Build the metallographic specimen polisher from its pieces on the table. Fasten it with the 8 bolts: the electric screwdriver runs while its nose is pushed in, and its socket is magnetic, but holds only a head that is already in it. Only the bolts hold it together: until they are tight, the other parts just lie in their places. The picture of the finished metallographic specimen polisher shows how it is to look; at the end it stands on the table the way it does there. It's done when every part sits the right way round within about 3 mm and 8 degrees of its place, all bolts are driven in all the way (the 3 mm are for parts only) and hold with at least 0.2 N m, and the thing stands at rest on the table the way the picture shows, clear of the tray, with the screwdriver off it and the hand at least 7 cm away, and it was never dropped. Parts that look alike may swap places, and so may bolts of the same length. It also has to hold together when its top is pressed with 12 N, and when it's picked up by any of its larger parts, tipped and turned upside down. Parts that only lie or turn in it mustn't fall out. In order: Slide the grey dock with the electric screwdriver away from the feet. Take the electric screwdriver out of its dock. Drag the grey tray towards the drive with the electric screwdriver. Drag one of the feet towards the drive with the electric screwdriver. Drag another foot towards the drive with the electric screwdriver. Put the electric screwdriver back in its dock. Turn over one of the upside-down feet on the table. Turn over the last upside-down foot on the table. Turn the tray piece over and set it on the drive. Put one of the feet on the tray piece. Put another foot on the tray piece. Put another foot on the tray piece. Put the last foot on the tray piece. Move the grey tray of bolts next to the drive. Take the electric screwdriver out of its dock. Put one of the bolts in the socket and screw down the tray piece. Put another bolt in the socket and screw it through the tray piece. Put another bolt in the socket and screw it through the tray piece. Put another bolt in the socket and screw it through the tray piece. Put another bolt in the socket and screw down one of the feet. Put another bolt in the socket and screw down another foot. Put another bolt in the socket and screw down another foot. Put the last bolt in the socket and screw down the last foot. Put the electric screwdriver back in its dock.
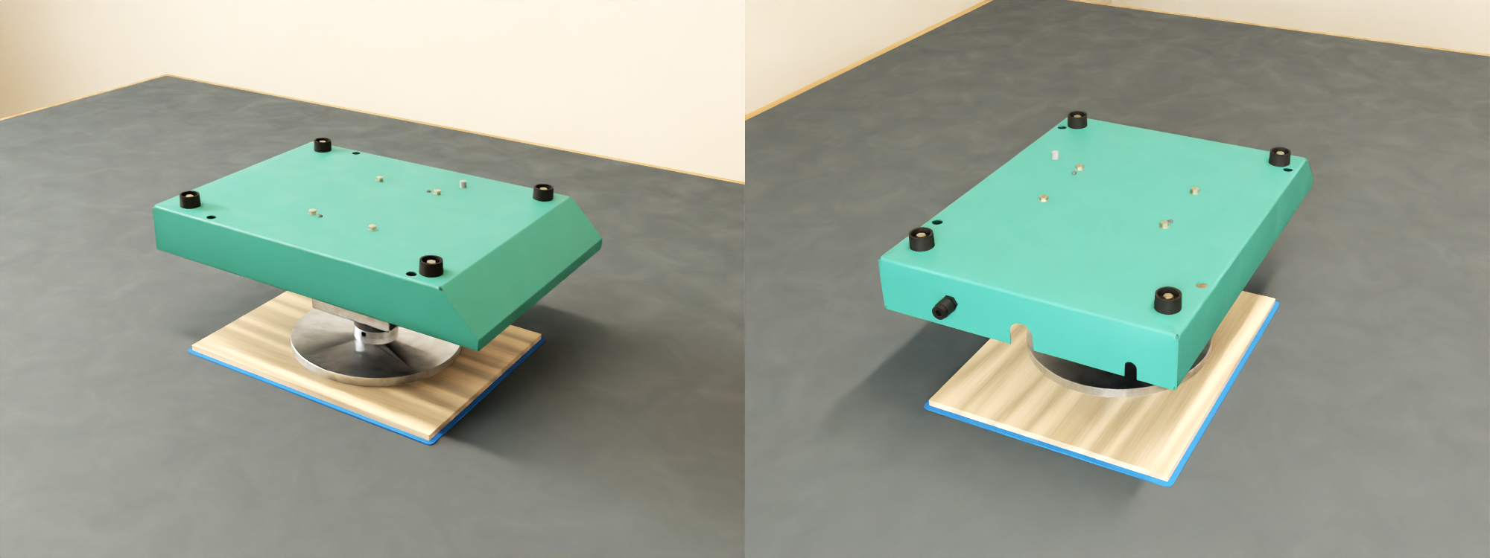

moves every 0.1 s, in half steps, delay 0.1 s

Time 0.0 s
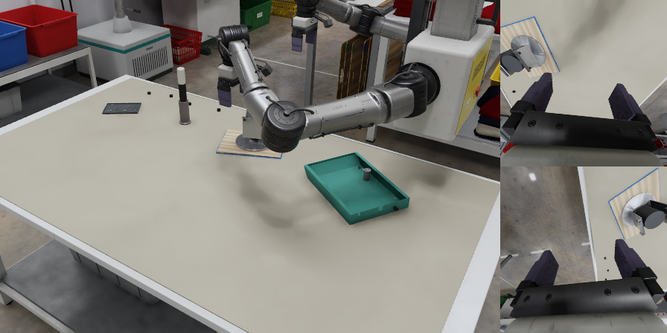C532 R552648688500600500444500417094e615636727 L490653588501600500444500417094e521642520

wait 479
B500501498
B500504489
B500511474
B500518457
B499523443
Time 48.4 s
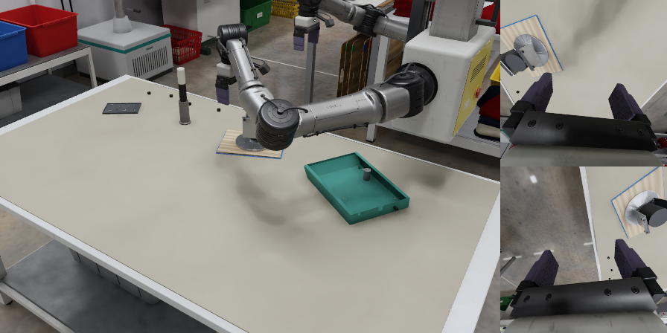C532 R555648691500600500440500420094e618636727 L488654593501600500439500420094e517642523

B498527435
B497528432
B496527435
B496522445
B496516458
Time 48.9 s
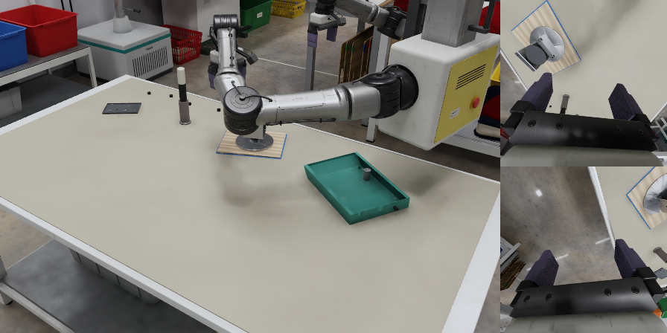C532 R571648698500600500423500436094e641636719 L484653619501600499423500437094e496642543

B497509475
B498504488
B498505487
B496511472
B494518454
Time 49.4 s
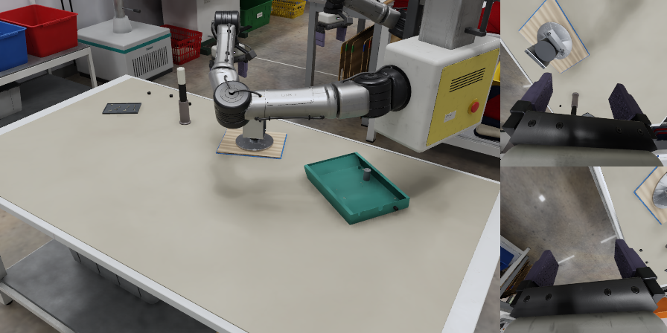C532 R578648699500600500418500443094e650636713 L485654628501600499417500444094e489642553

B491523440
B488526433
B487526432
B487523437
B488519446
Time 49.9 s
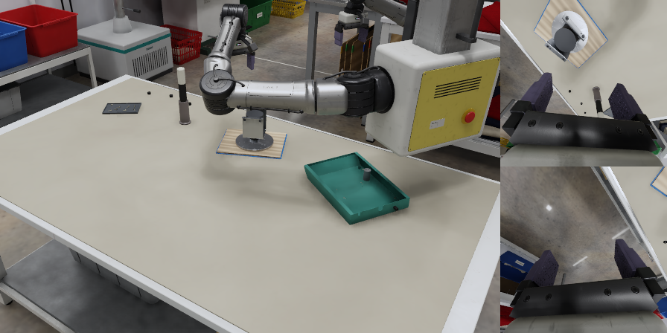C532 R598648698500600500407500463094e670636697 L491654649501600499407500463094e479642574

B491513461
B495507478
hold
hold
hold
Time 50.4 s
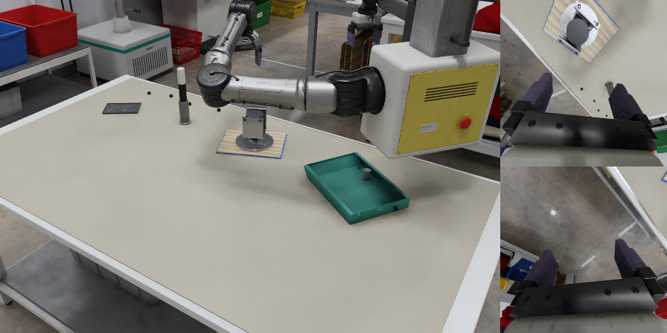C532 R608648696500600500404500472094e681636685 L496653658501600499404500473094e476642587

hold
hold
hold
hold
hold
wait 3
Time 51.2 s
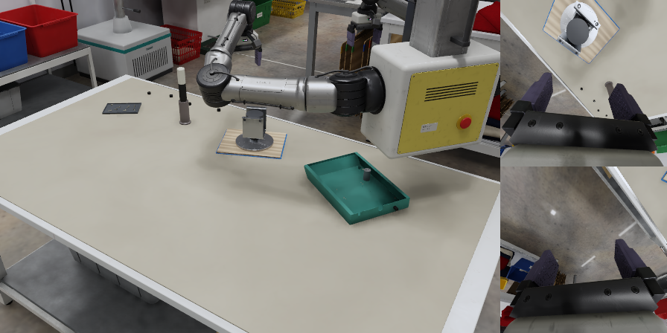C532 R608648696500600500404500472094e681636685 L496653658501600499404500473094e476642586

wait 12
L496504501501502504491
L487508505506506513500e496488489
L475514509510514524477e493476479
L462520513515522537500e493476475
L452526521515530550489
L447532529513540563500
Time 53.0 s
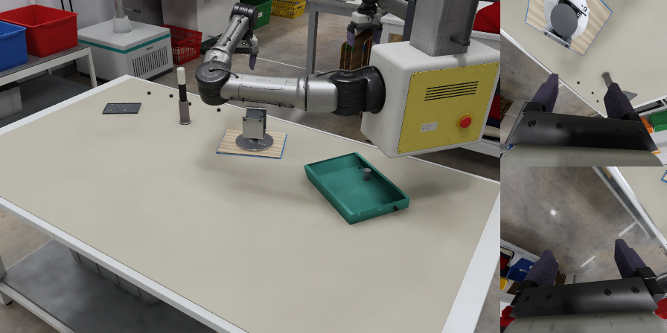C532 R608648696500600500404500472094e681635685 L491656660484599506403486481071e475638583

L443536530508546571500
L443534526499550577500
L442534522491554577500
L444532522484554575500
L446532521478552576500
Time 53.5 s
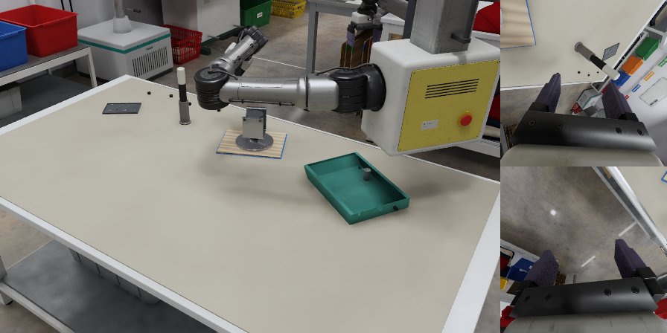C532 R608648696500600500404500472094e682635685 L476665667436572527430431518069e474641579

L450532522471552574500
L452532521466550573500
L452530519464550572500e495504479
L451528517461548571500
L452524515459548569500
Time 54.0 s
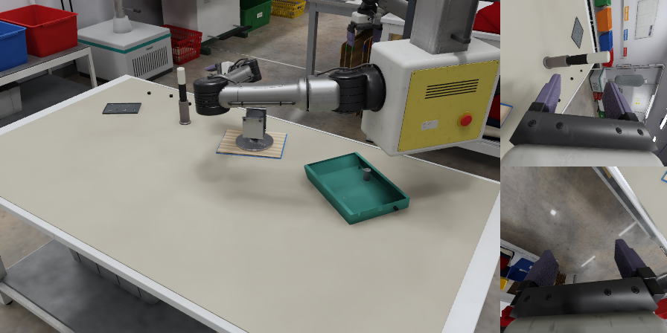C532 R608648696500600500404500472094e681636685 L463674672419533549502418558069e474644573

L455532516456546568500
L457546517457544566500
L462564518460540561500
L465586516465532550500e503518516
L473596514471526540500
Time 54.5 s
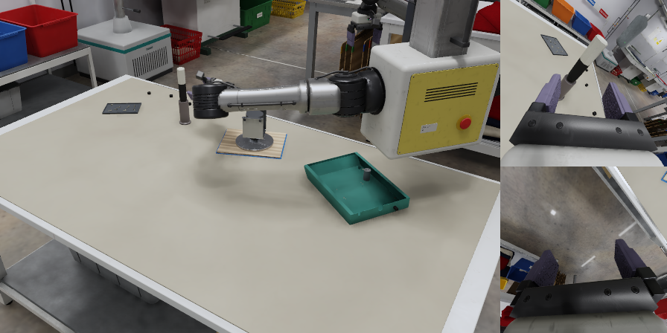C532 R608648696500600500404500472094e681636685 L451684677432511573566465567069e473647568

L479590512478522533500
L484574508483516525500
L489550504489510517500
L494526502493506509500
hold
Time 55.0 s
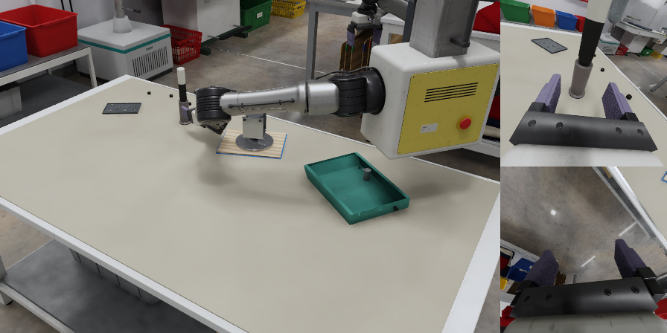C532 R608648696500600500404500472094e681636685 L446704679443508582582498557069e475653575

hold
L500500500
hold
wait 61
L497502503500500500503
L490506514
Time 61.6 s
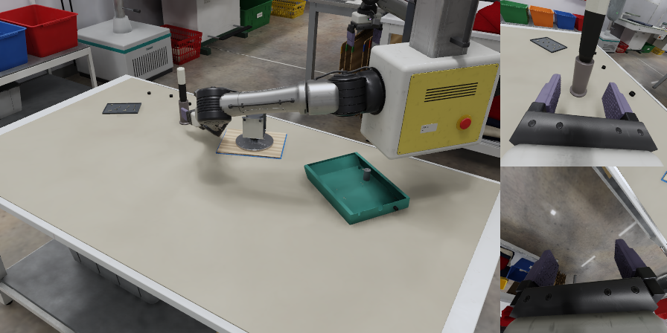C532 R608648696500600500404500472094e681636685 L446706679444509582583500556069e475653575

L481512526500500500496
L475516536
L470516540500500500494
L473508537e515510543
L477502531500500500496
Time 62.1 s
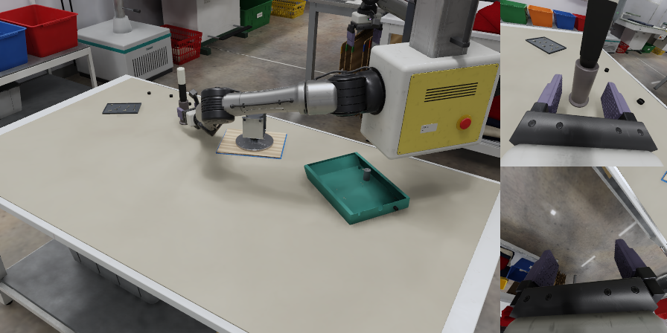C532 R608648696500600500404500472094e681636685 L439709687444508583583500556063e477657583

L479500531
L481502530
L482500527
L486500522
L493500511
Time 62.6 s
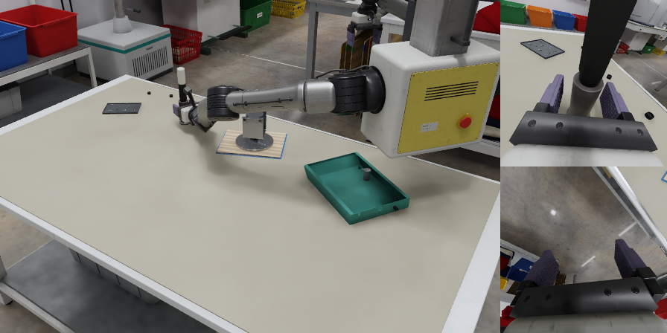C532 R608648696500600500404500472094e681636685 L434709695444508583583500556061e481659592

L497500503500500500503
L499500498500500500460
L500500500500500500460
L500498500500500500460
hold
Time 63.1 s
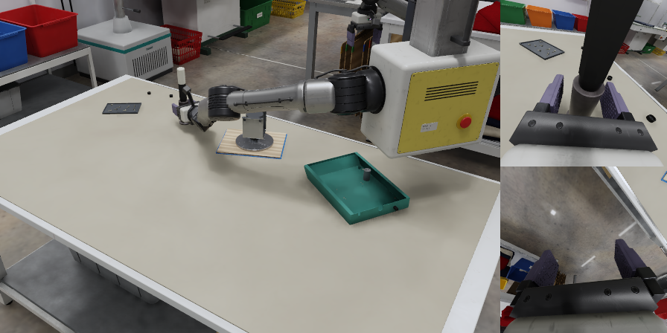C532 R608648696500600500404500472094e681636685 L434709696444508583583500556059e482660593

L500500500500500500460
L500500500500500500460
L497500499500500500490
L497500499500500500490
L497500499500500500490
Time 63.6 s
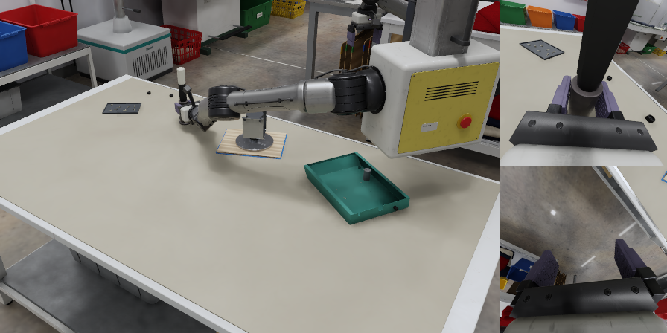C532 R608648696500600500404500472094e681636685 L434709696444508582583500556040e482660593

hold
hold
hold
hold
hold
hold
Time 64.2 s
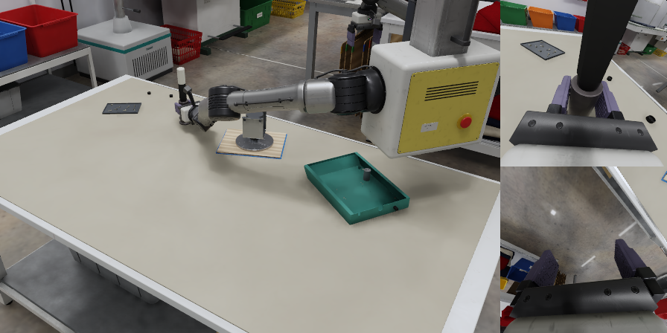C532 R608648696500600500404500472094e681636685 L434709696443508582582500557040e482660593

hold
hold
hold
hold
hold
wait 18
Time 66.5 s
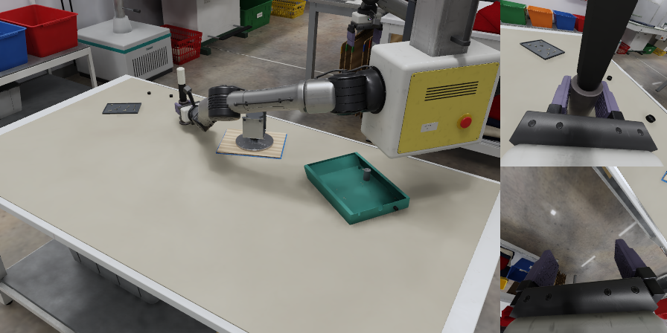C532 R608648696500600500404500472094e681636685 L434709696444508582583500556040e482660593

hold
hold
hold
hold
hold
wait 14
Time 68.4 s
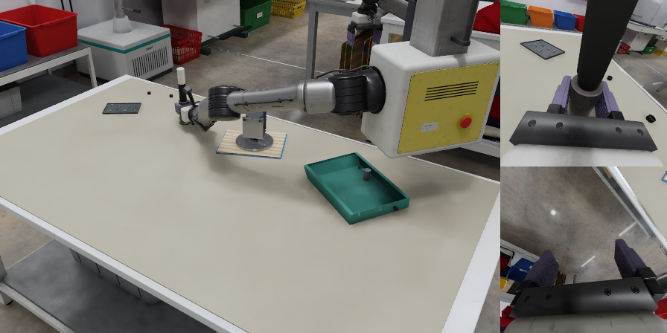C532 R608648696500600500404500472094e681636685 L434709696444508582582500557040e482660593

hold
L496500501500502500500
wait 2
L496498501
L496492501
L496486501
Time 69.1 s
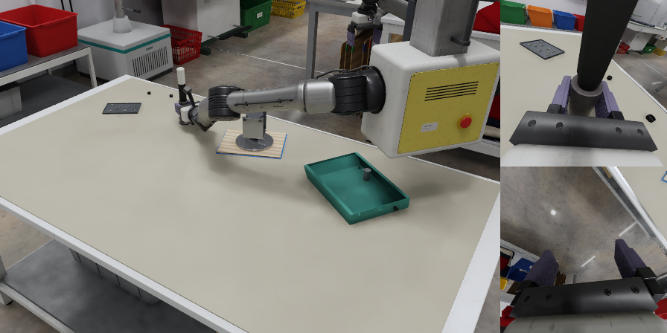C532 R608648696500600500404500472094e681636685 L434709696444508582583500556040e482660593

L496478501
L496470501
L496464501
L494462502
L493468505
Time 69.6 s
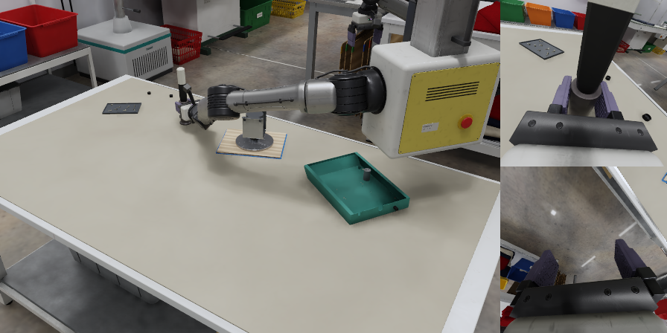C532 R608648696500600500404500472094e681636685 L435707695445510583583500555039e481658592

hold
L491460505
hold
L491472505503500501490
hold
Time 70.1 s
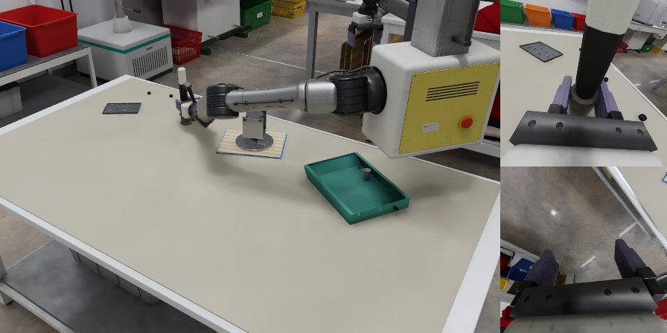C532 R608648695500600500404500472094e681636685 L435705695445510583584500555039e480657590

hold
hold
hold
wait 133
L486480503
L480480498503494503500
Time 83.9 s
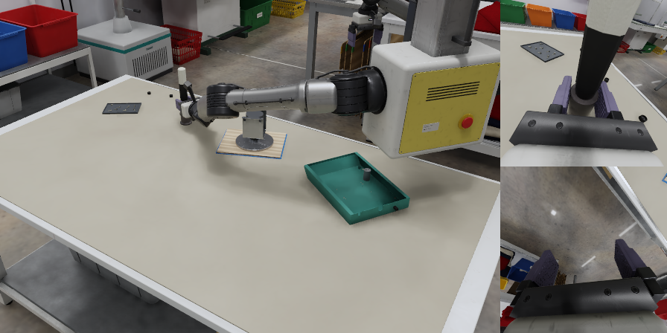C532 R609648695500600500404500472094e681636685 L435705695444510583583500556039e480656591

L472482493503488503500
L466482488501484504500
L460482482501482504500
L459482472501480504500
L457482468501478504500
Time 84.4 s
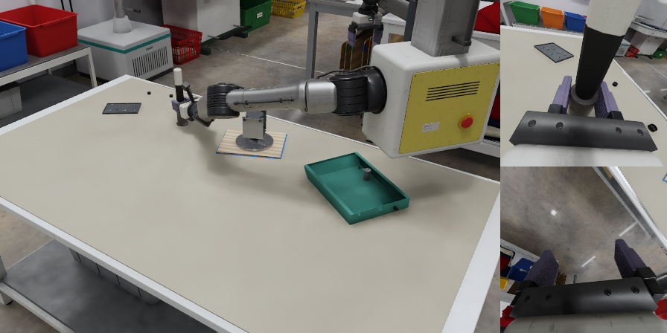C532 R609648696500600500404500472094e681636685 L431705692435509576576499565039e480657591

L455482469499476503500e498494501
L455480469499476503500
L457480468499478504500
L458480466501478504500
L459480461501476504500
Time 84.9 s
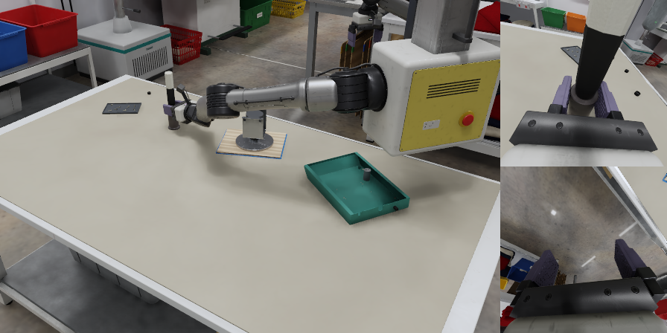C532 R609648696500600500404500472094e682635685 L423705684421510561561500579039e480656590

L459482461501478504500
L461482461499480504500e494496496
Re496506499 L463482462499480504500
L467480459499480503500e490494491
Re498504501 L471480459501482502500
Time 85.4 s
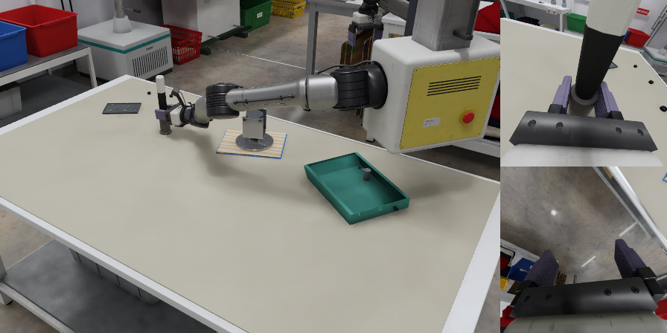C532 R609648696500600500404500472094e681635685 L415705673411510544545500589038e480655588

L476478462501484504500
L476478462499484504500
L478478474501488504500
L480480484501492504500
L482480489501494504500
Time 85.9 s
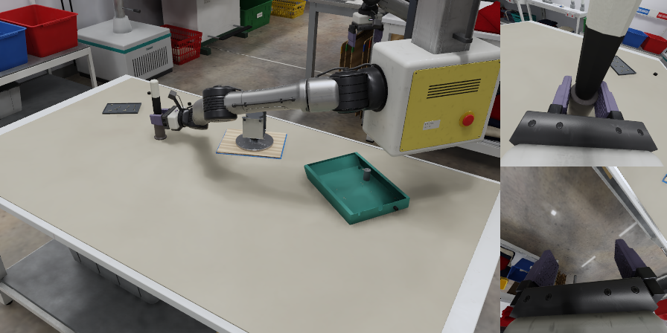C532 R609648695500600500404500472094e681636685 L412704663406510532532500595039e478655584

L485480494
L487480498501498502500
hold
L491480505
hold
hold
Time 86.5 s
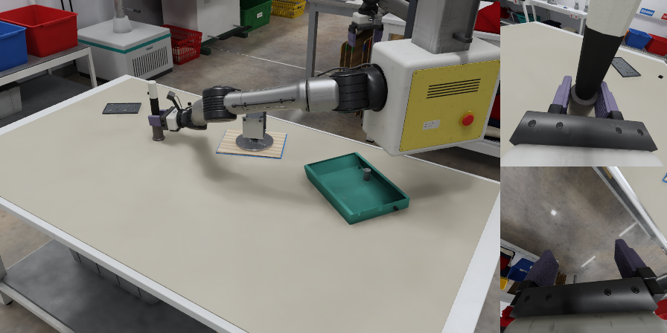C532 R609648695500600500404500472094e681636685 L411704661405510530530500595039e478655583

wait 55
L491480503
L490480495501496502500
L488482483501492502500
L484482472501490502500
L480482460499488504500
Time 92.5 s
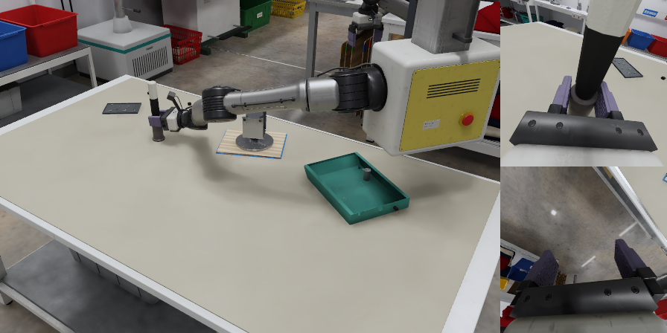C532 R609648696500600500404500472094e681636685 L411704659404510527527499596039e477655582

L479484446499484504500
L478484438499480503500
L478484429499480503500
L476482424499480503500
L478482419499480503500
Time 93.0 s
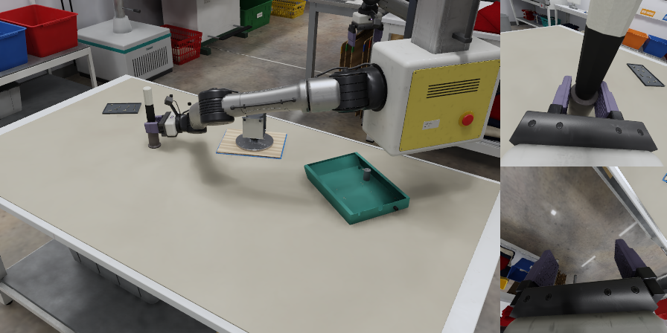C532 R609648696500600500404500472094e681636685 L408704645401510513512499599039e476654575

L481482420497482503500
L484482423499484504500
L486480422499484504500
L489482419499484503500
L490480417499486503500
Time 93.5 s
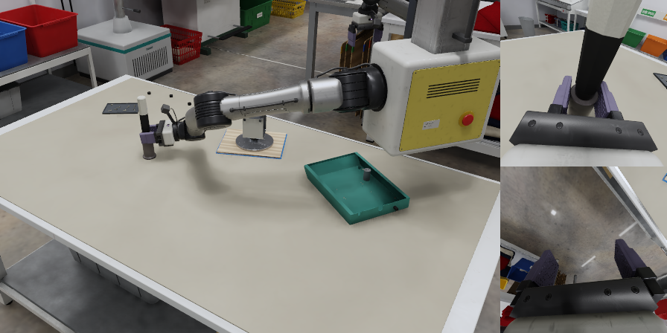C532 R609648696500600500404500472094e681636685 L407704624401510497497500600039e474651564

L491478419499488503500
L492478422499490504500
L495480425499490504500
L498480427501492504500
L500484420498492501500
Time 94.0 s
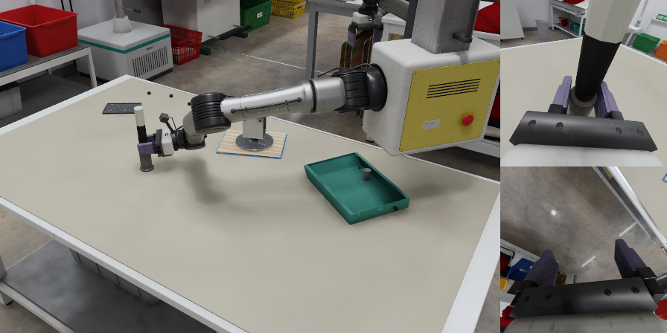C532 R608648696500600500404500472094e681636685 L408703605401509489489499599039e473647551

L500484415497492503500
L500484413
L500484415497494503500
L500482415
L500482415497494503500
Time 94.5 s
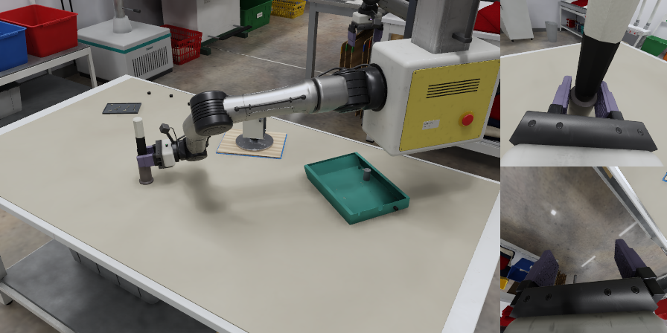C532 R609648696500600500404500472094e681636685 L411703584402510484484500599039e475641538

L503482418
L503482423499496503500e512480456
L502484425
L502486425
L504486420
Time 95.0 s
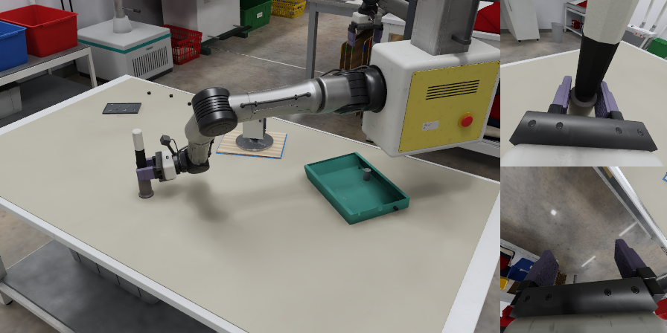C532 R609648696500600500404500472094e681636685 L414703565402509482482499598039e478635527

L505488422e514482468
L504486427
L502486438
L501486447
L499486456
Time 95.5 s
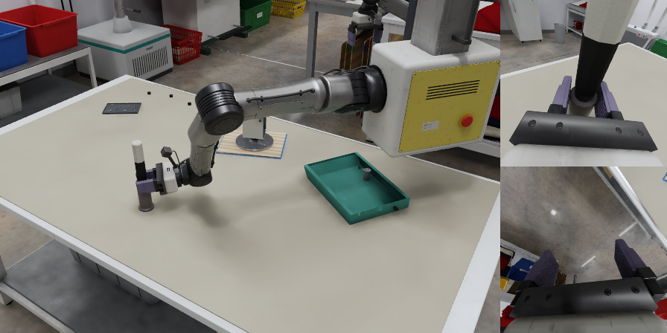C532 R609648696500600500404500472094e681636685 L417703549402509482482499598039e481629520

L498488465
L496490472
L495492480
L495496487
L495498491
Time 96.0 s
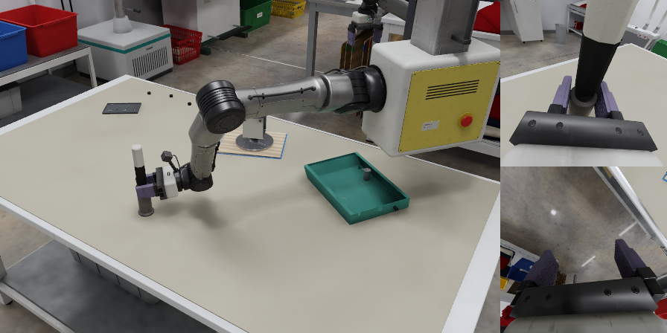C532 R608648696500600500404500472094e681636685 L418703544402509482482499598039e482627518

hold
L496500489
hold
hold
hold
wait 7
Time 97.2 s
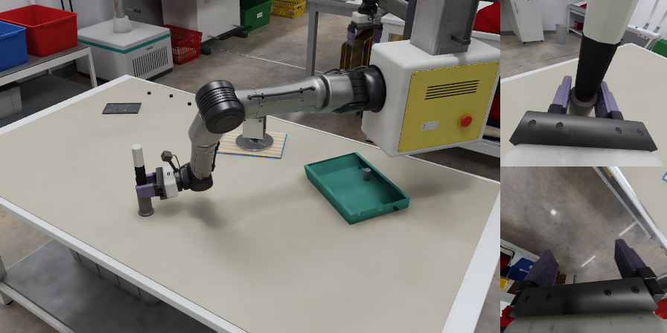C532 R608648696500600500404500472094e681636685 L418703544402509482481499598039e482627518

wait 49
L495498493
L496496495498498501525
L494506496
hold
hold
hold
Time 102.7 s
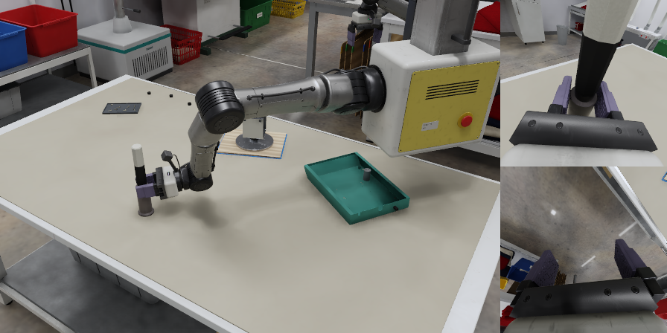C532 R608648696500600500404500472094e681636685 L418703544402508481481500598039e482627518

L502508499
hold
hold
hold
L509500501
